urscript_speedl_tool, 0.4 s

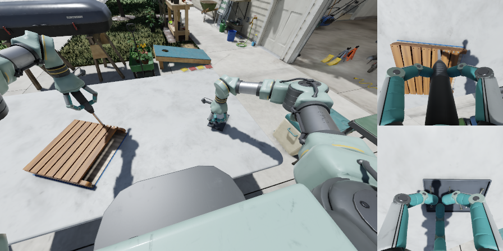R 162 563 499, 0 100 0, 84 0 54, 10, tips 0 -13 132, 11 6 133, -11 6 133. L -475 394 442, 2 100 -6, 91 0 42, 28, tips 0 23 132, 19 -12 132, -18 -10 131. Base. Head -15 50. Camera 1354, 0 77 63, 100 0 0

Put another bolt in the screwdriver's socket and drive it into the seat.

speedl(in_tool([0.000, 0.000, 0.000, 0.00, 0.00, 0.00]), a=5) # right
rq_move(237) # right
set_thumb([0.000, 0.000, 0.000]) # right
set_index([0.000, 0.000, 0.000]) # right
set_middle([0.000, 0.000, 0.000]) # right
speedl(in_tool([-0.003, -0.001, -0.035, 0.00, 0.00, 0.00]), a=5) # left
rq_move(232) # left
set_thumb([0.000, 0.000, 0.000]) # left
set_index([0.000, 0.000, 0.000]) # left
set_middle([0.000, 0.000, 0.000]) # left
set_base([0.000, 0.000, 0.000])
set_head([0.00, 0.00])
